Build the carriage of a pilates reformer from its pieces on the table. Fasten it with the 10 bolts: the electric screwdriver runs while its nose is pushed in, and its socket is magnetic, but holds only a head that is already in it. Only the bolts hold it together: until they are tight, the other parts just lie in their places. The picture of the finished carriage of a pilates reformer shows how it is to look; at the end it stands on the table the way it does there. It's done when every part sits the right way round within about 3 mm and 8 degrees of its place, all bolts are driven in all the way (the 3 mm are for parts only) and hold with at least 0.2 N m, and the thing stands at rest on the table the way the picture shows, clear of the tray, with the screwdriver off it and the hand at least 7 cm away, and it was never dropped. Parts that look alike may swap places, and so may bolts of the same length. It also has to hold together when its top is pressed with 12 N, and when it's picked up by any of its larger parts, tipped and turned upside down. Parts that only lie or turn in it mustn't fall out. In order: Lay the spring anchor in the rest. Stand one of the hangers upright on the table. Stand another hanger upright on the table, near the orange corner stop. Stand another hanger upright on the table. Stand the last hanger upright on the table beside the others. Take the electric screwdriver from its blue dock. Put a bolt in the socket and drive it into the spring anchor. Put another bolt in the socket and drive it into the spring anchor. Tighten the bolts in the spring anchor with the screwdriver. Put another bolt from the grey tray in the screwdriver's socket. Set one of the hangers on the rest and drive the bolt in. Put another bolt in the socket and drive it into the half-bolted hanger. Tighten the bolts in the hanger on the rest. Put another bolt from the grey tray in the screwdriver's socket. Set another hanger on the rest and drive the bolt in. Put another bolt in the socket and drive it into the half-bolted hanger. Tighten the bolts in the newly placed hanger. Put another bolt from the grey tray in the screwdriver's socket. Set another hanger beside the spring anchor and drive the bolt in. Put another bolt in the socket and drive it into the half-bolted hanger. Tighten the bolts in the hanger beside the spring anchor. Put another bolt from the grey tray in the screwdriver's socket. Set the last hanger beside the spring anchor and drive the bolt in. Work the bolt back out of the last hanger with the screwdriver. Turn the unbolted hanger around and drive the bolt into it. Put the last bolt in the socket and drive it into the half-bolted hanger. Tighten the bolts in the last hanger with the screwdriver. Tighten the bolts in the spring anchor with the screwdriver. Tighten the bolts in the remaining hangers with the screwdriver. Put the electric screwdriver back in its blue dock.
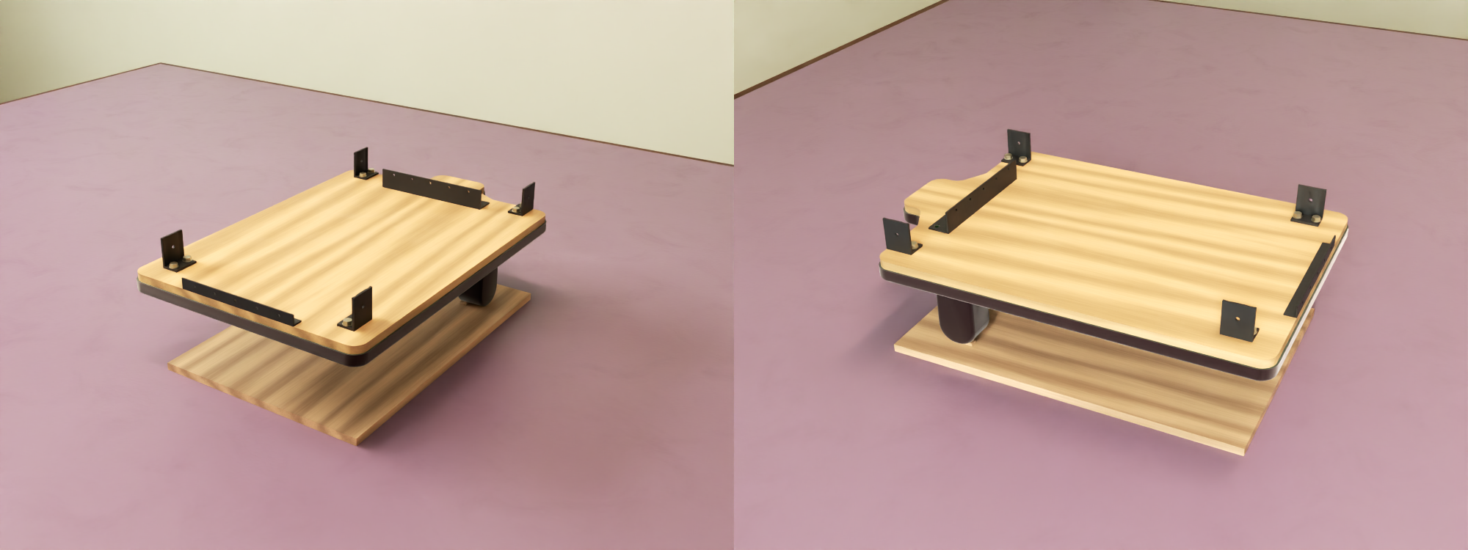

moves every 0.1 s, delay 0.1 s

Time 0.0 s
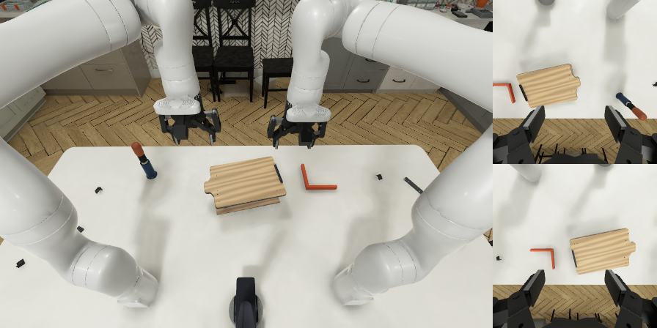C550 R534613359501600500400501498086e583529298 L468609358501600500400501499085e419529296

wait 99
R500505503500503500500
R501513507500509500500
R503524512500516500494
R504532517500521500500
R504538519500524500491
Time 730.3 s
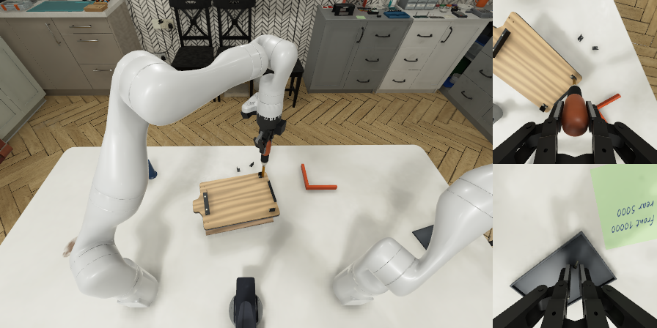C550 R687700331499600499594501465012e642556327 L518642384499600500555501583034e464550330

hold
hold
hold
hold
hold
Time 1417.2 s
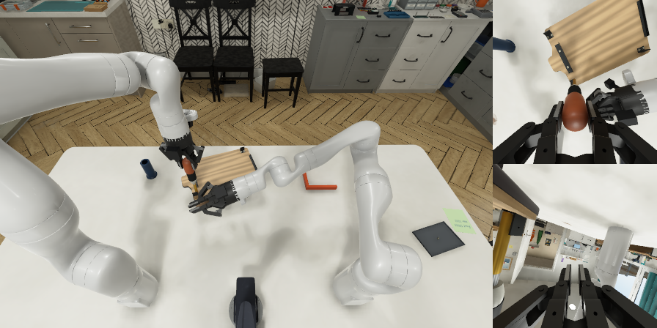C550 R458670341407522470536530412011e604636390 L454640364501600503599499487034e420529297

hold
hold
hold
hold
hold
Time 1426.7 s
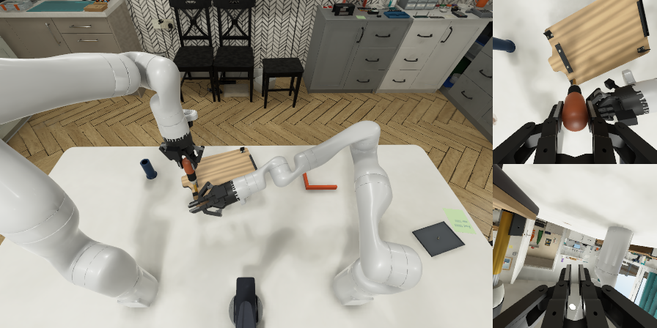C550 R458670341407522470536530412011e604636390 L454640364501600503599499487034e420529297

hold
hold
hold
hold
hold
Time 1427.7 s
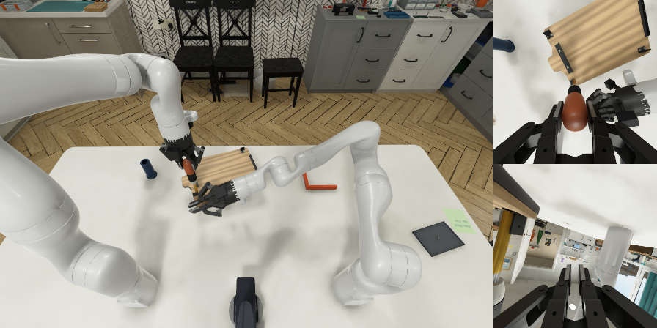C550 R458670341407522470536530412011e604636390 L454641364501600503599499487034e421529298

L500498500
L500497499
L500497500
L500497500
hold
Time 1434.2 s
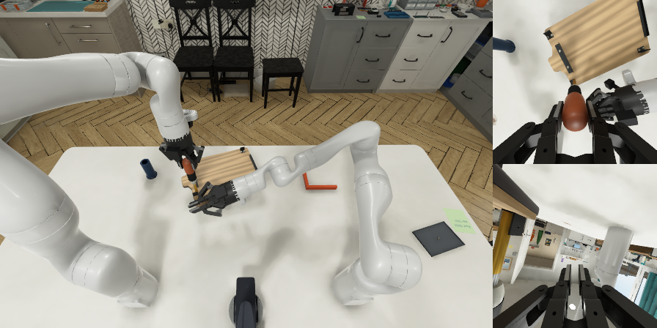C550 R458670341407522470536530412011e604636390 L454640364501600504599499487034e420529297

hold
hold
hold
hold
hold
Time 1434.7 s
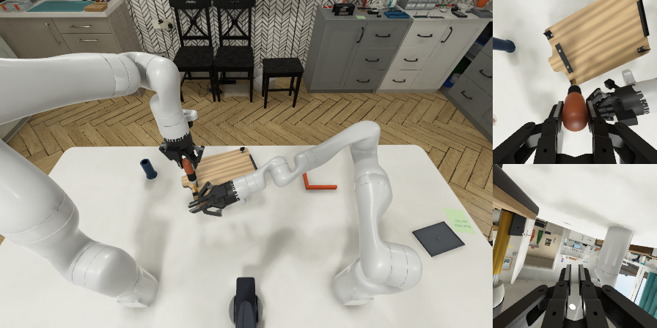C550 R458670341407522470536530412011e604636390 L454640364501600504599499487034e420529297

hold
L500499500
L500503500
L500507500
hold
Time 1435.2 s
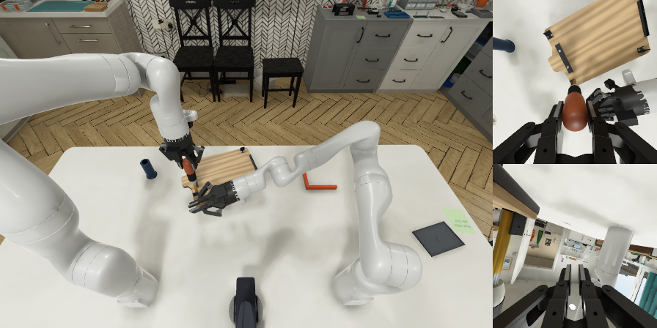C550 R458670341407522470536530412011e604636390 L454641364501600504599499487034e420529297

hold
L500500500
L500498500
L500498499
L500498499
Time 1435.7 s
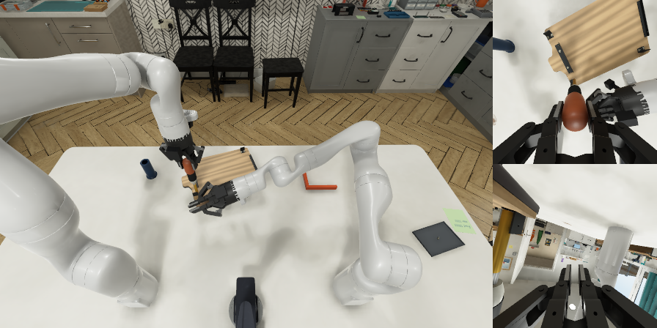C550 R458670341407522470536530412011e604636390 L454641364501600503599499487034e421529297

L500498500
hold
hold
hold
hold
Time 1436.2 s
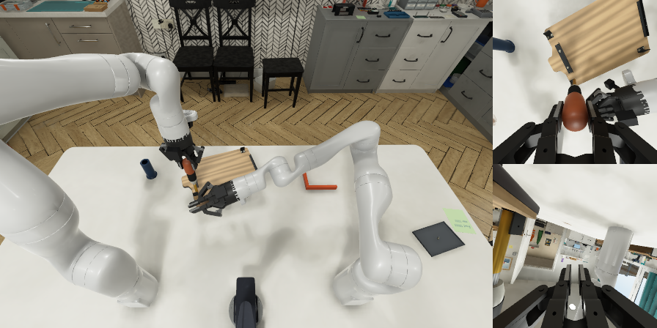C550 R458670341407522470536530412011e604636390 L454641364501600504599499487034e420529297

hold
hold
hold
hold
hold
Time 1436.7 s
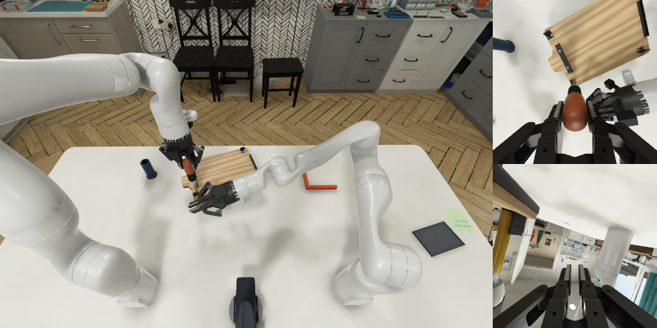C550 R458670341407522470536530412011e604636390 L454641364501600504599499487034e420529297

hold
hold
hold
hold
hold
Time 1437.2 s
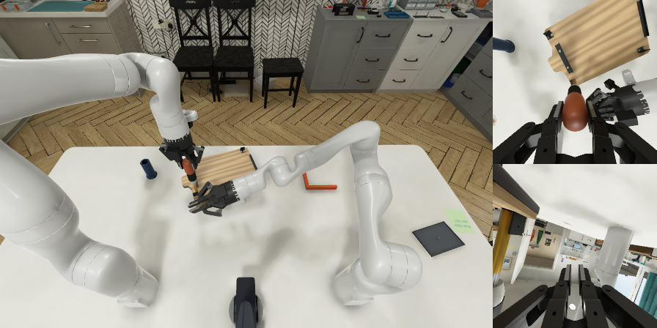C550 R458670341407522470536530412011e604636390 L454641364501600504599499487034e420529297

hold
hold
hold
hold
hold
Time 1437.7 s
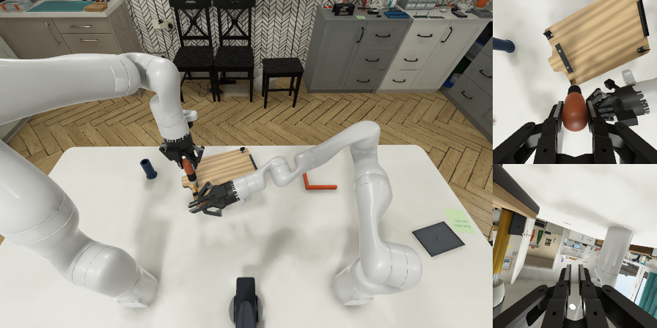C550 R458670341407522470536530412011e604636390 L454641364501600504599499487034e420529297

hold
hold
hold
hold
hold
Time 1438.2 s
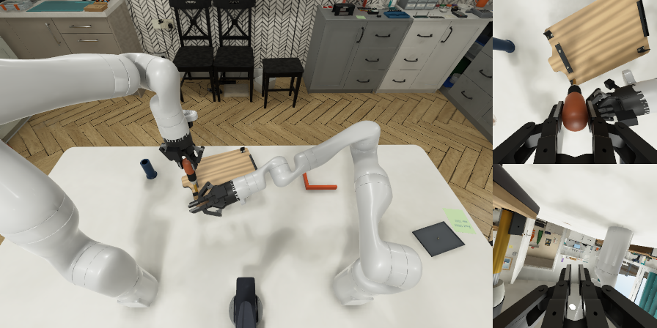C550 R458670341407522470536530412011e604636390 L454641364501600504599499487034e420529297

hold
hold
hold
hold
hold
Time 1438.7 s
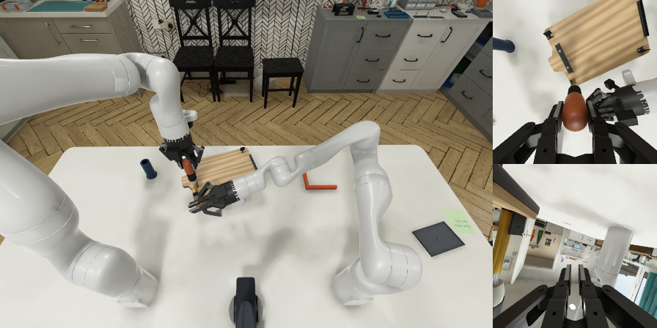C550 R458670341407522470536530412011e604636390 L454641364501600504599499487034e420529297

hold
hold
hold
hold
hold
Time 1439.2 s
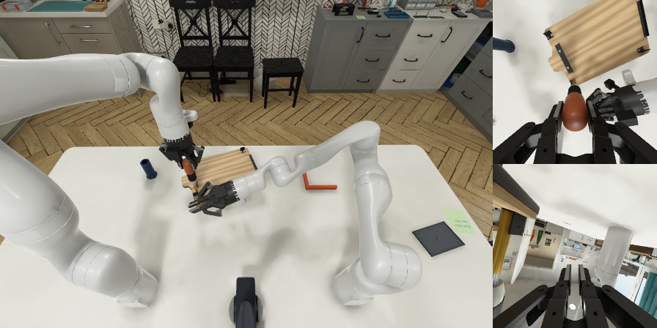C550 R458670341407522470536530412011e604636390 L454641364501600504599499487034e420529297

hold
hold
hold
hold
hold
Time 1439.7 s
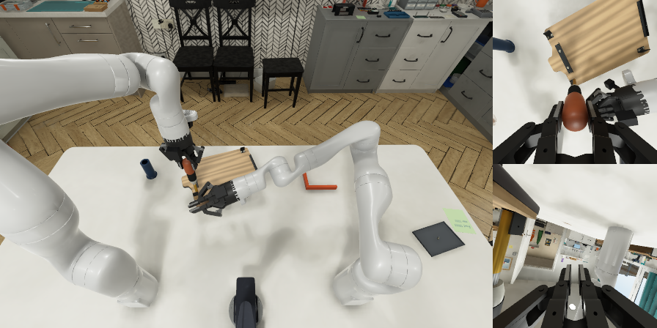C550 R458670341407522470536530412011e604636390 L454641364501600504599499487034e420529297

hold
hold
hold
hold
hold
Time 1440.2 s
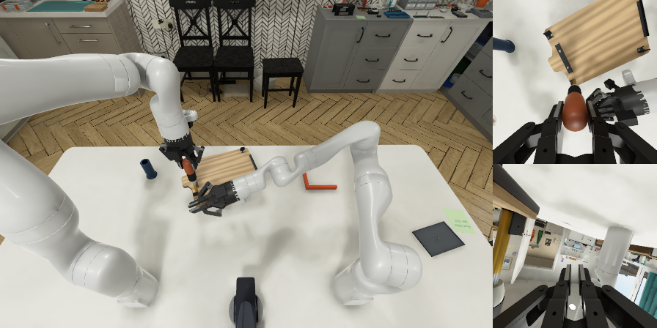C550 R458670341407522470536530412011e604636390 L454641364501600504599499487034e420529297

hold
hold
hold
hold
hold
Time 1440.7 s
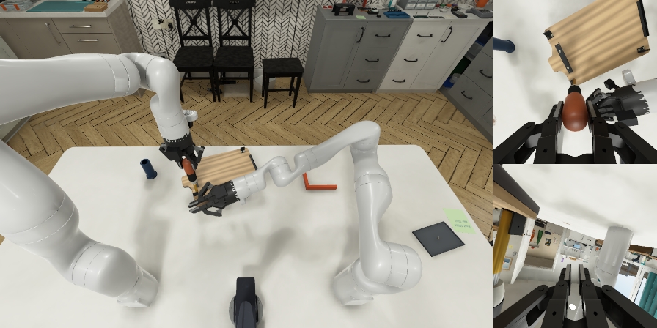C550 R458670341407522470536530412011e604636390 L454641364502600504599499487034e420529297

hold
hold
hold
hold
hold
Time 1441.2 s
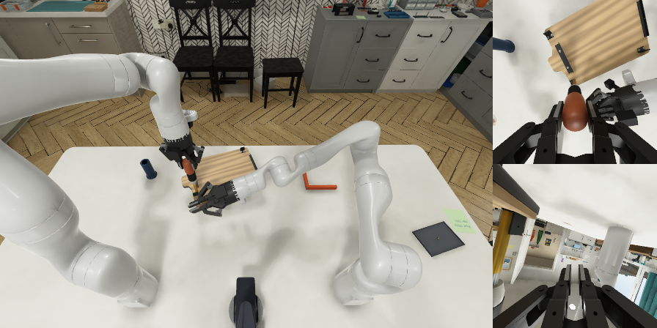C550 R458670341407522470536530412011e604636390 L454641364501600504599499487034e420529297

hold
hold
hold
hold
hold
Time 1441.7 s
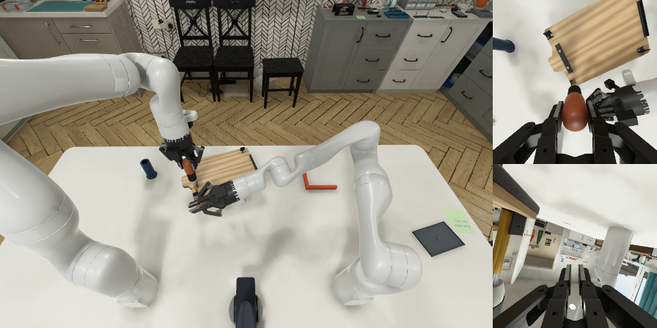C550 R458670341407522470536530412011e604636390 L454641364502600504599499487034e420529297

hold
hold
hold
hold
hold
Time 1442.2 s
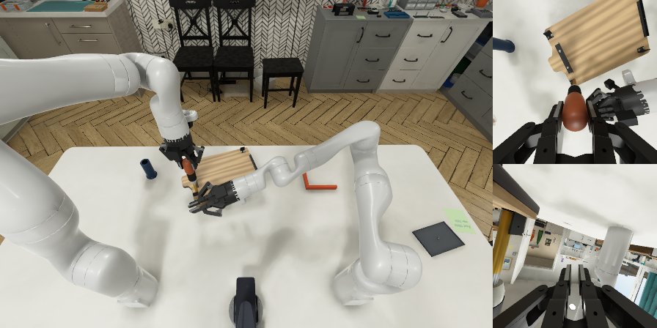C550 R458670341407522470536530412011e604636390 L454641364501600504599499487034e420529297

hold
hold
hold
hold
hold
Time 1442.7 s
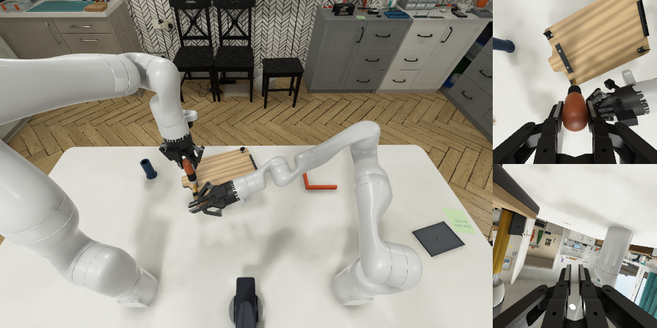C550 R458670341407522470536530412011e604636390 L454641364501600504599499487034e420529297

hold
hold
hold
hold
hold
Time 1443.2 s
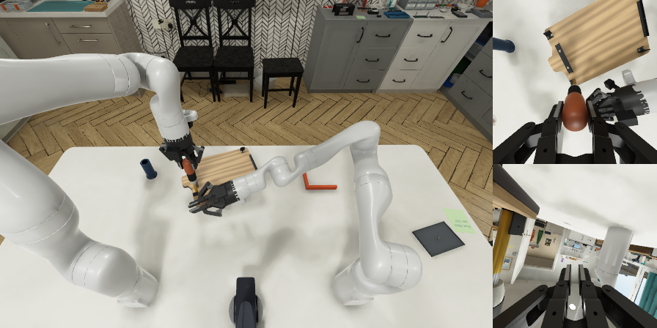C550 R458670341407522470536530412011e604636390 L454641364501600504599499487034e420529297

hold
hold
hold
hold
hold
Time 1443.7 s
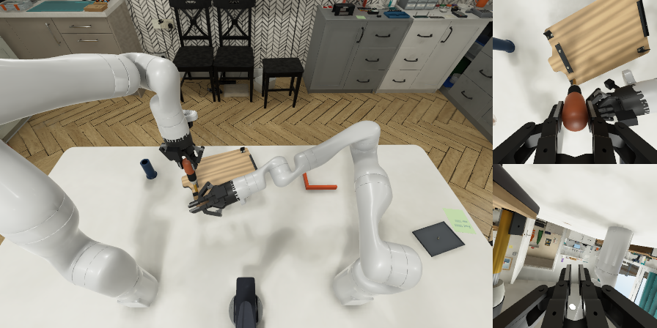C550 R458670341407522470536530412011e604636390 L454641364501600504599499487034e420529297

hold
hold
hold
hold
hold
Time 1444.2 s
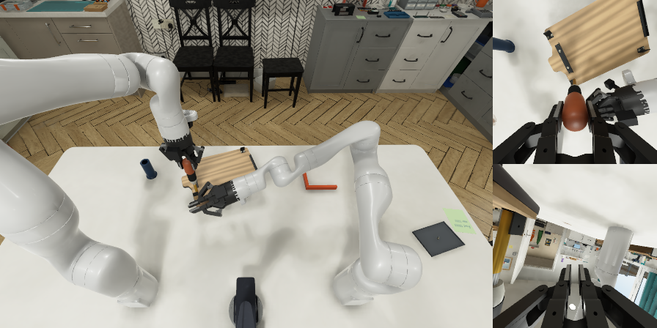C550 R458670341407522470536530412011e604636390 L454641364502600504599499487034e420529297

hold
hold
hold
hold
hold
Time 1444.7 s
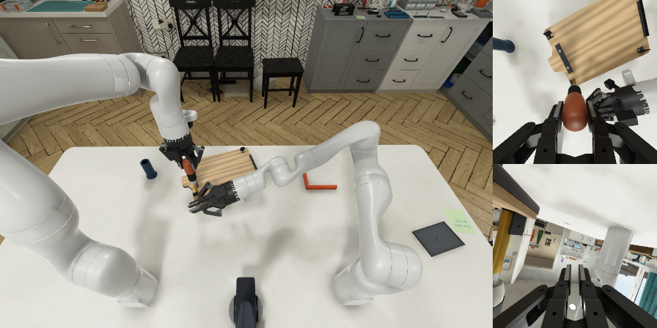C550 R458670341407522470536530412011e604636390 L454641364502600504599499487034e420529297

hold
hold
hold
hold
hold
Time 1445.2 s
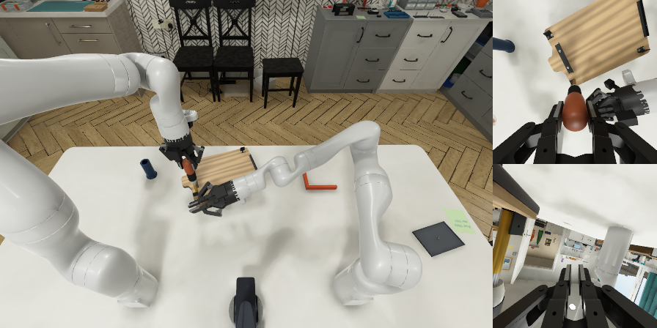C550 R458670341407522470536530412011e604636390 L454641364502600504599499487034e420529297

hold
hold
hold
hold
hold
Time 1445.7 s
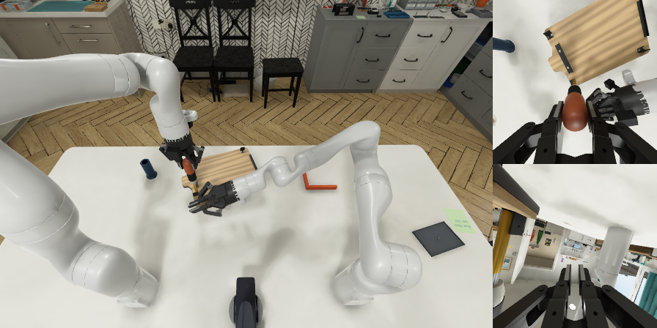C550 R458670341407522470536530412011e604636390 L454641364502600504599499487034e420529297

hold
hold
L501500500
L501504500
L501507500
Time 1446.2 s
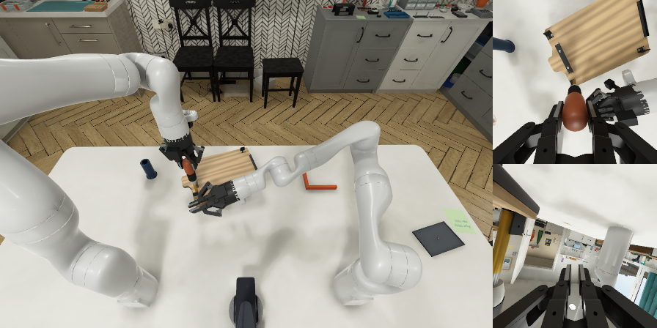C550 R458670341407522470536530412011e604636390 L454641364501600504599499487034e420529297

L500506500
L500503500
L499499499
L499498499
L500498500
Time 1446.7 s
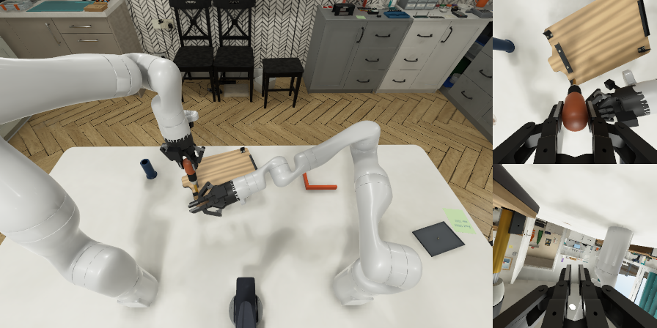C550 R458670341407522470536530412011e604636390 L454641364501600503599499487034e421529297

L500497501
hold
hold
hold
hold
